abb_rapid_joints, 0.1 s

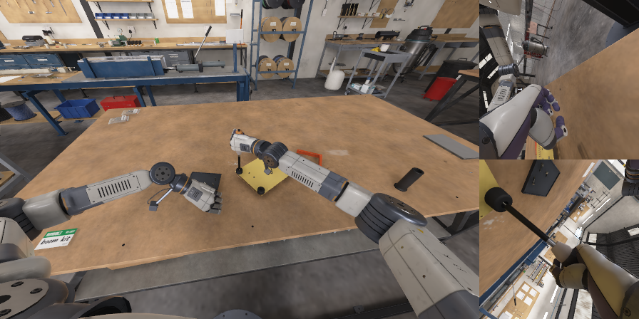R joints 66 12 -76 74 57 -7 -85, 709 147 195, 94 35 -4, -35 93 -12, 0, tips 35 64 103, 20 38 68, 5 37 67, -9 33 63, -22 31 61. L joints 41 67 -59 116 109 -49 -105, 439 171 57, 47 -33 -82, 52 85 -5, 3, tips 18 -34 106, 18 -61 108, 7 -43 74, -10 -40 66, -21 -39 60. Torso joints 623. Base. Head 12 42. Camera 132 17 581, 73 15 -67, 20 -98 0
T_ROB_R: MoveAbsJ [66.1,12.4,-75.9,73.9,57.3,-7.5,-85.3], vmax, fine, tool0;
T_ROB_R: g_MoveTo 0.0;
T_ROB_R: Set_thumb [35.2,64.4,102.6];
T_ROB_R: Set_index [19.9,38.1,67.5];
T_ROB_R: Set_middle [5.4,36.7,67.5];
T_ROB_R: Set_ring [-9.2,32.5,63.4];
T_ROB_R: Set_little [-21.7,30.6,61.2];
T_ROB_L: MoveAbsJ [41.4,66.9,-59.1,116.3,109.3,-49.1,-105.2], vmax, fine, tool0;
T_ROB_L: g_MoveTo 3.2;
T_ROB_L: Set_thumb [18.0,-33.8,106.0];
T_ROB_L: Set_index [18.0,-60.7,107.6];
T_ROB_L: Set_middle [6.6,-43.5,73.7];
T_ROB_L: Set_ring [-9.9,-40.2,65.8];
T_ROB_L: Set_little [-21.0,-38.7,59.8];
Set_torso [622.8];
Set_base [0.0,0.0,0.0];
Set_head [11.8,41.9];

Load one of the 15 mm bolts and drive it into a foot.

T_ROB_R: MoveAbsJ [65.9,12.5,-75.6,74.1,57.1,-7.9,-85.2], vmax, fine, tool0;
T_ROB_R: Set_thumb [34.7,65.6,102.0];
T_ROB_R: Set_index [20.4,47.1,57.5];
T_ROB_R: Set_middle [5.2,45.7,57.5];
T_ROB_R: Set_ring [-10.2,42.7,52.2];
T_ROB_R: Set_little [-20.9,39.5,47.1];
T_ROB_L: MoveAbsJ [41.3,66.9,-59.1,116.3,109.3,-49.0,-105.2], vmax, fine, tool0;
T_ROB_L: Set_thumb [17.9,-33.9,106.0];
T_ROB_L: Set_index [18.0,-61.2,107.5];
T_ROB_L: Set_middle [6.5,-43.6,73.9];
T_ROB_L: Set_ring [-10.0,-40.1,65.7];
T_ROB_L: Set_little [-20.8,-38.7,59.7];
Set_base [0.0,0.1,0.0];
Set_head [11.7,41.9];
